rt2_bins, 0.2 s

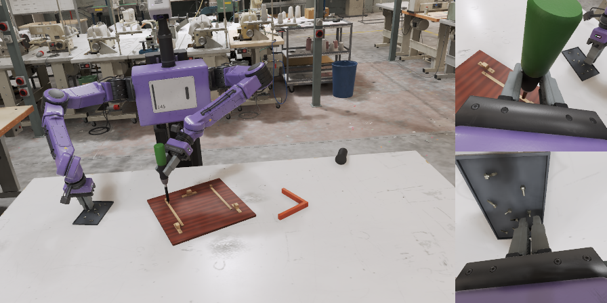R 498 -386 788, -30 6 -95, -19 -98 0, 9. L 565 -89 918, 56 -66 -50, -76 -65 0, 31. Base. Camera 1825 -63 1562, -89 15 -43, 20 98 -7

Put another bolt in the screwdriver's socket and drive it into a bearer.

0 128 128 126 127 129 124 229 128 128 127 128 128 128 255 128 128 128
